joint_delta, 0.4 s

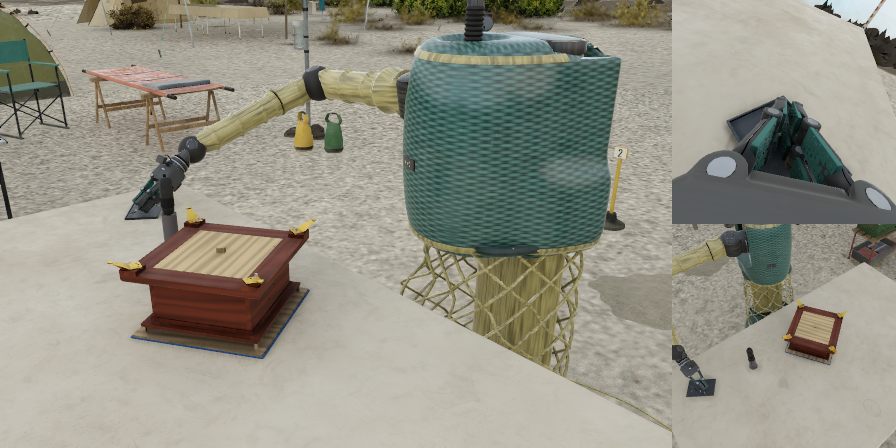R joints 81 76 78 92 -51 -18 -49, 831 -524 34, 72 44 -54, 52 -85 0, 6. Torso joints 569. Base. Camera 788 1321 661, -27 -89 -37, -96 30 -1

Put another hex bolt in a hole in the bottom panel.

R538508478517462492548494 B500500500
